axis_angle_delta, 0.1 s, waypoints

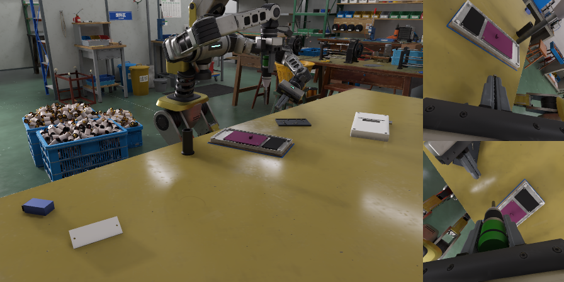R 415 -104 273, 0 0 -100, 87 -50 1, 37. L 433 -1 97, -22 -81 -55, -89 -7 45, 2. Base. Camera 955 -1370 490, -50 79 -36, 85 53 0

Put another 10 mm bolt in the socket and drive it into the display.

right position: 0.1 0.0 0.1; rotation: 0.99 0.01 -0.13 0.4; gripper: 2.7
left position: -1.4 -6.0 0.1; rotation: -0.75 -0.66 -0.01 26.6; gripper: 0.0
base: 0.0 0.0 0.0
